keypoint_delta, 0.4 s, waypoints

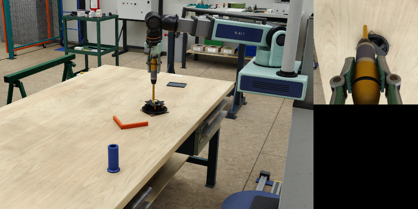R -3 469 1795, 3 99 14, -97 0 24, 30. Base. Camera 1488, 1 34 94, 100 -2 0

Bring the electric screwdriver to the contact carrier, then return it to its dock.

R525505584471499509530500494
